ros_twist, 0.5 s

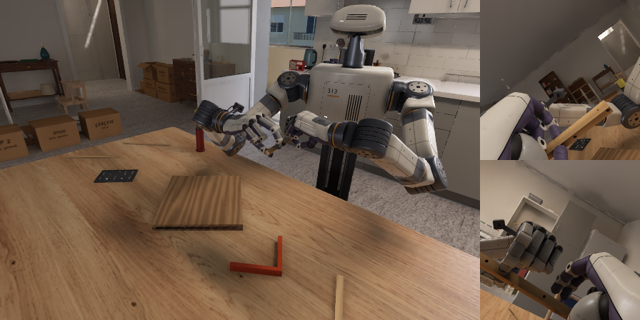R 597 -111 290, 10 76 -64, 27 59 76, 32, tips 15 23 124, 24 70 125, 6 70 125, -10 40 66, -22 39 59. L 521 -92 289, -23 -67 -71, 18 68 -71, 0, tips 18 -36 106, 19 -58 107, 6 -45 63, -10 -43 56, -22 -41 51. Base. Camera 1224 88 564, -82 -38 -43, -43 90 1

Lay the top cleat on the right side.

right_twist: {linear: {x: -0.001, y: -0.008, z: 0.010}, angular: {x: 0.04, y: -0.13, z: -0.11}}
right_gripper: {position: 0.032}
right_thumb: {thumb_x: 0.000, thumb_y: 0.000, thumb_z: 0.000}
right_index: {index_x: 0.000, index_y: 0.000, index_z: 0.000}
right_middle: {middle_x: 0.000, middle_y: 0.000, middle_z: 0.000}
right_ring: {ring_x: 0.000, ring_y: 0.000, ring_z: 0.000}
right_little: {little_x: 0.000, little_y: 0.000, little_z: 0.000}
left_twist: {linear: {x: 0.000, y: 0.000, z: 0.000}, angular: {x: 0.00, y: 0.00, z: 0.00}}
left_gripper: {position: 0.000}
left_thumb: {thumb_x: 0.000, thumb_y: 0.000, thumb_z: 0.000}
left_index: {index_x: 0.000, index_y: 0.000, index_z: 0.000}
left_middle: {middle_x: 0.000, middle_y: 0.000, middle_z: 0.000}
left_ring: {ring_x: 0.000, ring_y: 0.000, ring_z: 0.000}
left_little: {little_x: 0.000, little_y: 0.000, little_z: 0.000}
cmd_vel: {linear: {x: 0.000, y: 0.000}, angular: {z: 0.000}}
